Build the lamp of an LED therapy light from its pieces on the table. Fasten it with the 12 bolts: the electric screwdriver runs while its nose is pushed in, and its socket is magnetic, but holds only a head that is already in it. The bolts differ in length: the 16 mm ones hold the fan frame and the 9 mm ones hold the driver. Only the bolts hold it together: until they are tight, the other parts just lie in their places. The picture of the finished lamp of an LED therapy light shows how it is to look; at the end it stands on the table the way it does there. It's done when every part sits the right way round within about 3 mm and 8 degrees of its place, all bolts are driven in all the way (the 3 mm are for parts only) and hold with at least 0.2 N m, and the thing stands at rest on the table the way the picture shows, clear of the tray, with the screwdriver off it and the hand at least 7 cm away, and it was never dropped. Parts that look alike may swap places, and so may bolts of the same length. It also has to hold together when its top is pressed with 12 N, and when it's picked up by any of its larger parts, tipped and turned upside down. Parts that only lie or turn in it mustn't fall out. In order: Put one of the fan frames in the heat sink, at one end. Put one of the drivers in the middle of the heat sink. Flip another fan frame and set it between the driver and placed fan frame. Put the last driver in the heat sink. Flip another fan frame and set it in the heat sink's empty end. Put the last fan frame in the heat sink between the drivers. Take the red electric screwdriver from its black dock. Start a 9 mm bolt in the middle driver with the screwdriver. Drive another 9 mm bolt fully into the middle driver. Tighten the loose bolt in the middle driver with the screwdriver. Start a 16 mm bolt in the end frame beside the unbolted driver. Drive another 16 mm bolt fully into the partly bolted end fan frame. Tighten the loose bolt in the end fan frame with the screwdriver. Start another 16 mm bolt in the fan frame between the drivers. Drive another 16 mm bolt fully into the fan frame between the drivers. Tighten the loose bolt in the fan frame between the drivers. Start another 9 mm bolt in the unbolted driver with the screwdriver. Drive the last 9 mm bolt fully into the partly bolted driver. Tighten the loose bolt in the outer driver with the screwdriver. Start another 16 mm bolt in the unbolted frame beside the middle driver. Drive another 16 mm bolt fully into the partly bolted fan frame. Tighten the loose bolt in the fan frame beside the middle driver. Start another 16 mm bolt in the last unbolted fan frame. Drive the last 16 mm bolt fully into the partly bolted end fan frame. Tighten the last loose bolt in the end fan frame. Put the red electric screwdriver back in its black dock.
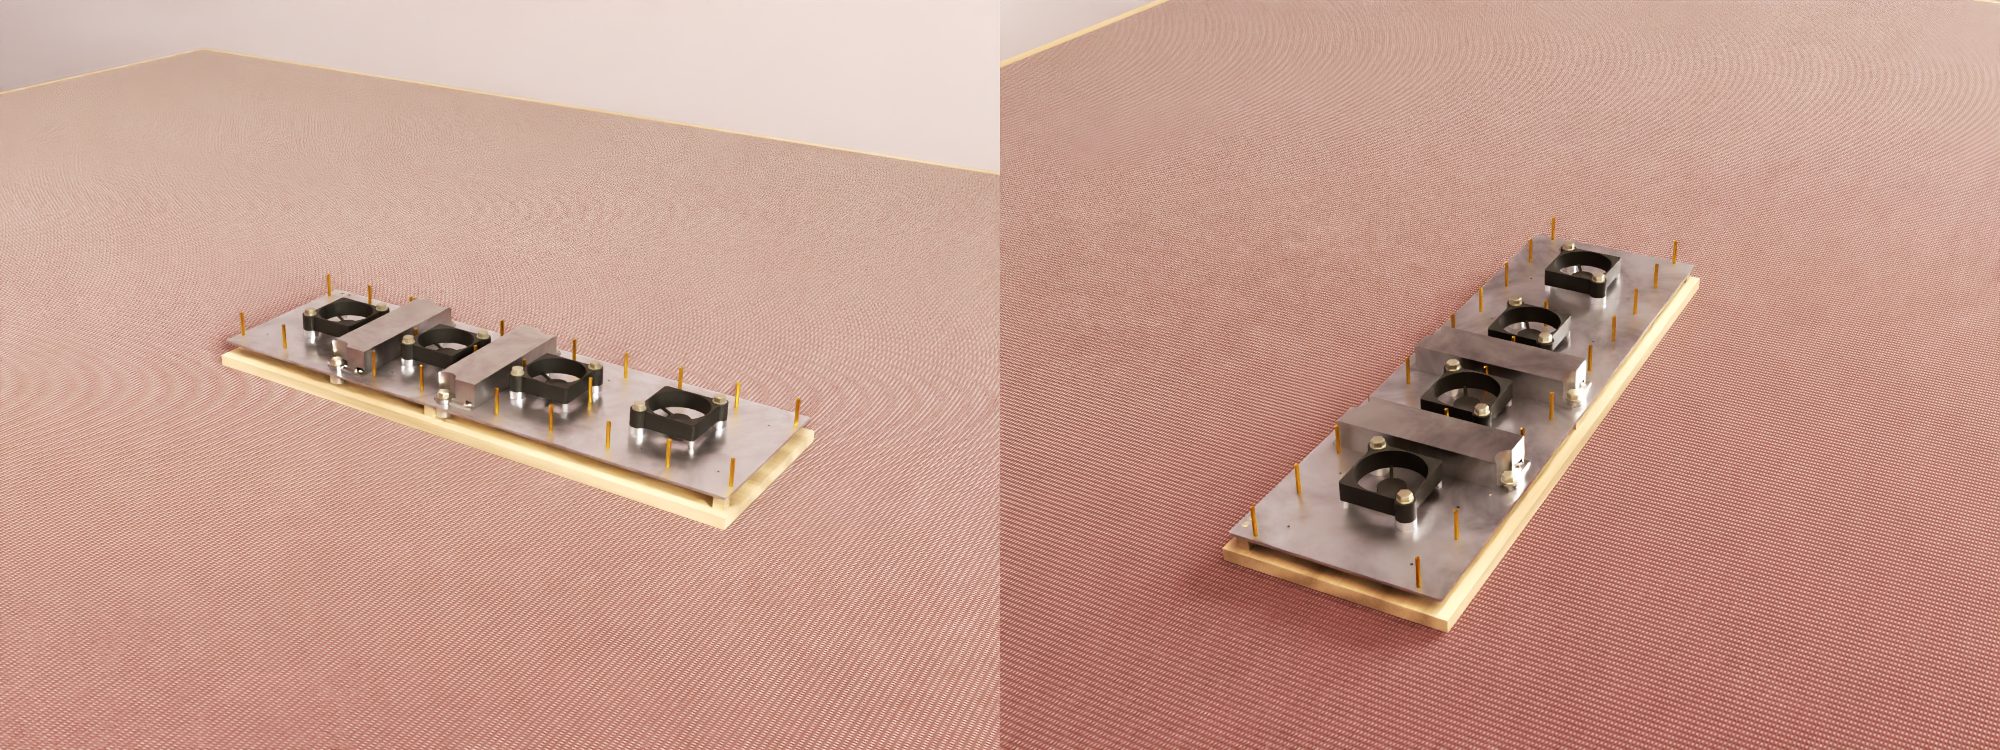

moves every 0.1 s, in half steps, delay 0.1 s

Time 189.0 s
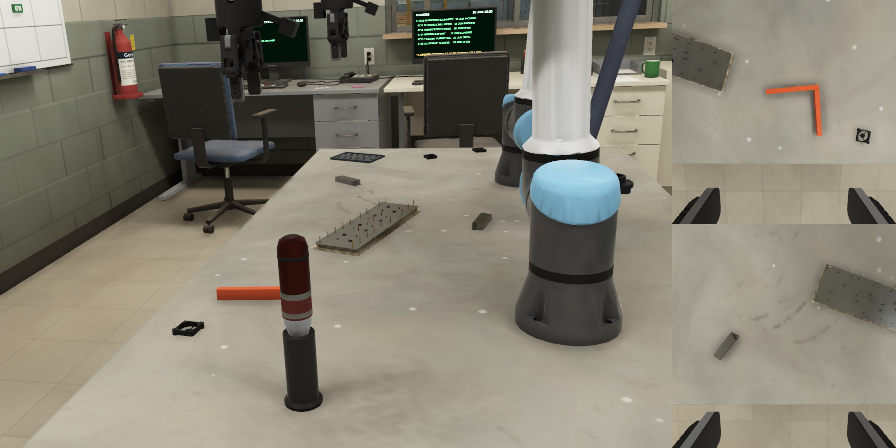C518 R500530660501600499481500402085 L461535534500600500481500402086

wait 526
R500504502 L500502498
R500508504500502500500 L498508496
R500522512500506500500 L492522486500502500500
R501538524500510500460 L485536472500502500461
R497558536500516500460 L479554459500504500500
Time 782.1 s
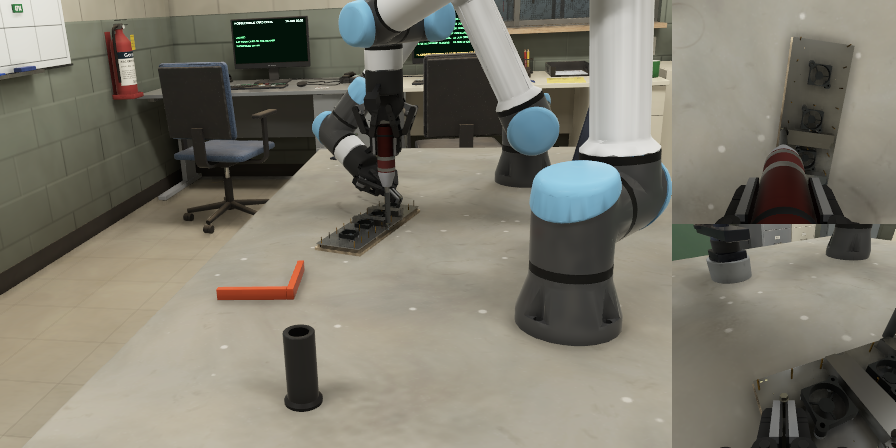C518 R529609629555550433422500437002 L521571591500600500407500536037

hold
hold
hold
hold
hold
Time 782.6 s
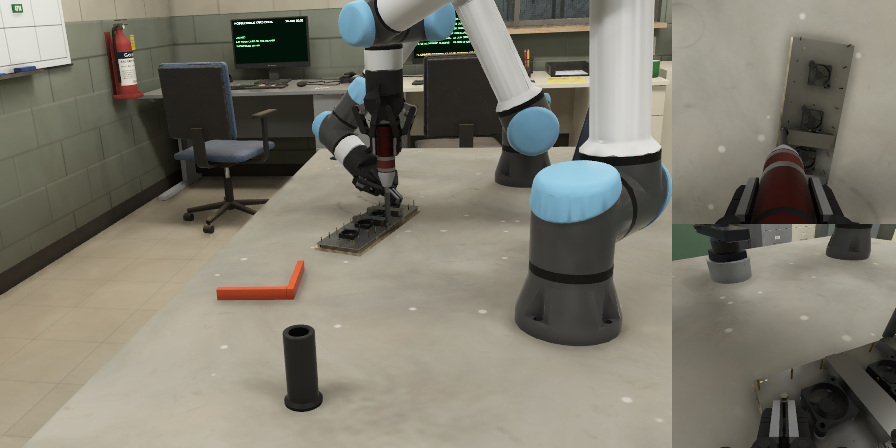C518 R529609629555550433422500437002 L521571591500600500407500536037

hold
hold
hold
hold
hold
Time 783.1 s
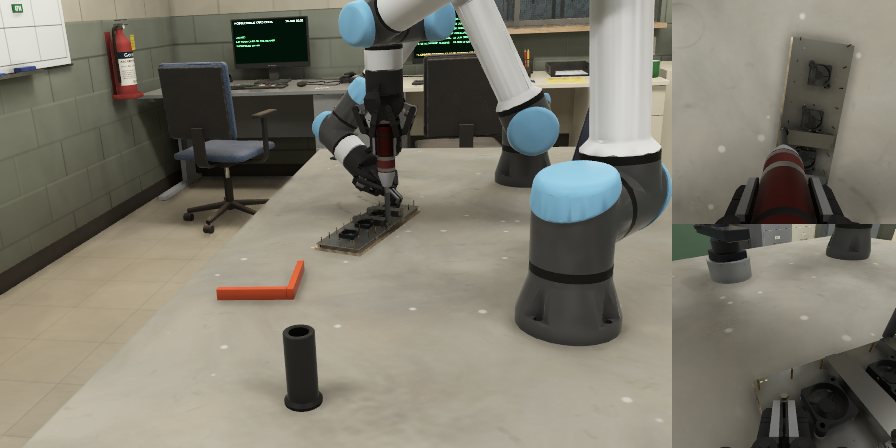C518 R529609629555550433422500437002 L521571591500600500407500536037

hold
hold
hold
hold
hold
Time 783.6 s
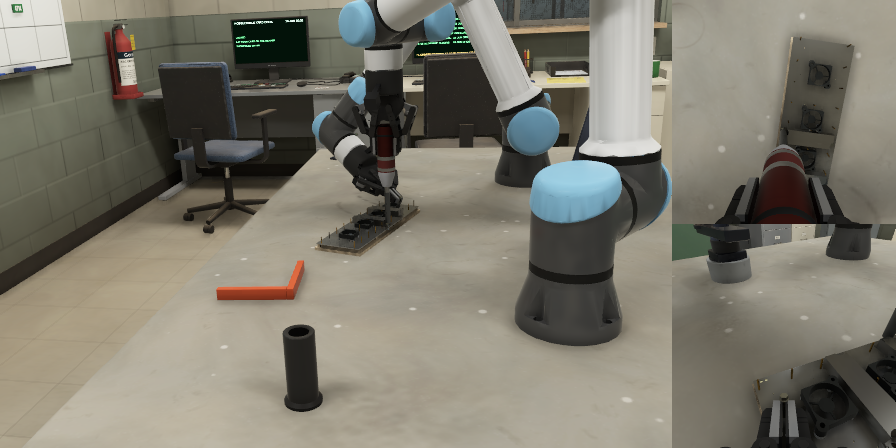C518 R529609629555550433422500437002 L521571591500600500407500536037

hold
hold
hold
hold
hold
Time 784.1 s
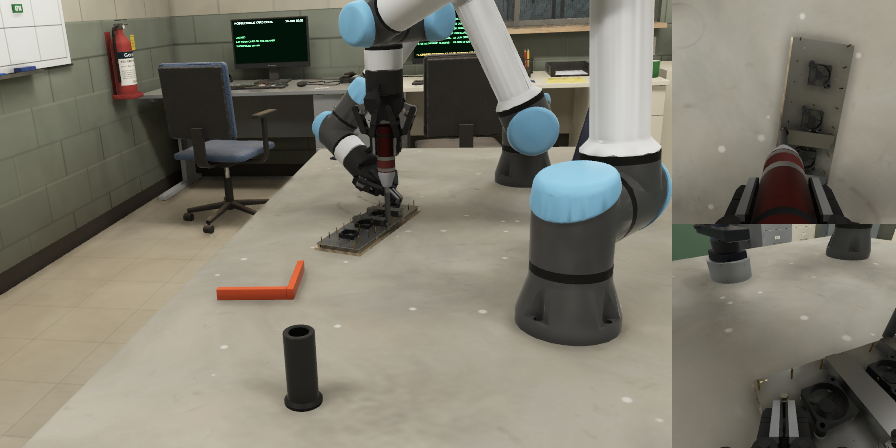C518 R529609629555550433422500437002 L521571591500600500407500536037

hold
hold
hold
hold
hold
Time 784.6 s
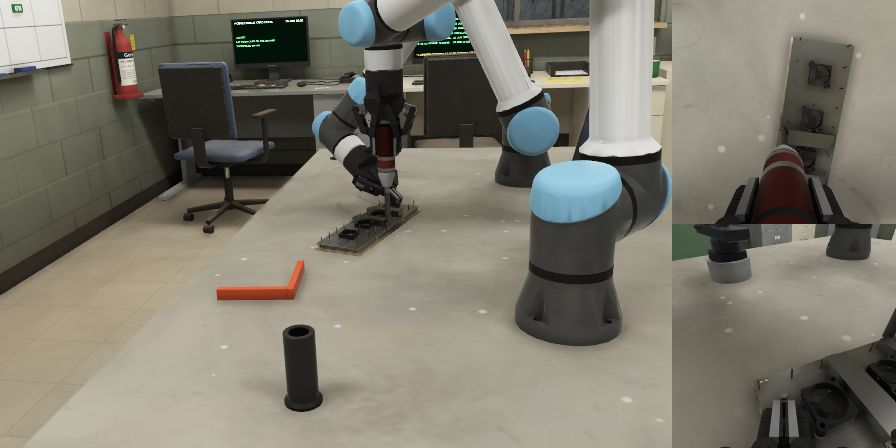C518 R529609629555550433422500437002 L521571591500600500407500536037

hold
hold
hold
hold
hold
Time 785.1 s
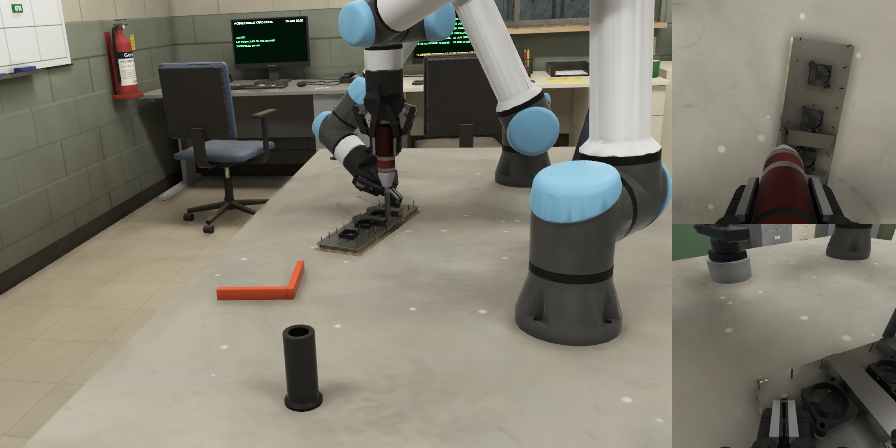C518 R529609629555550433422500437002 L521571591500600500407500536037

hold
hold
hold
hold
hold
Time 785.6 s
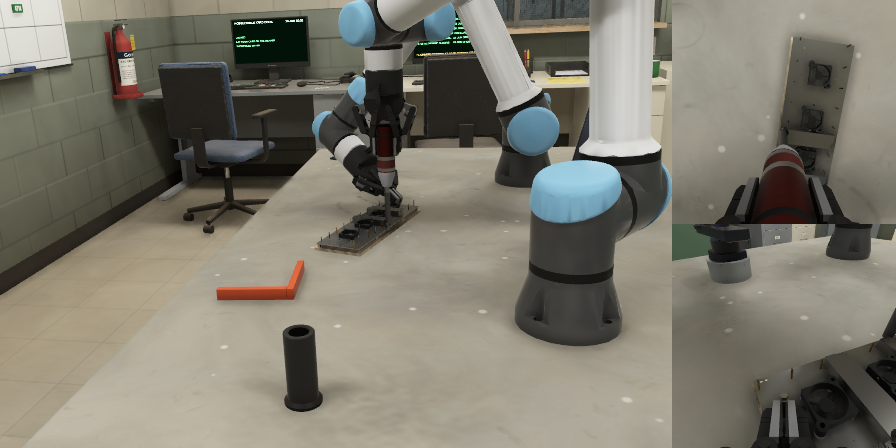C518 R529609629555550433422500437002 L521571591500600500407500536037

hold
hold
hold
hold
hold
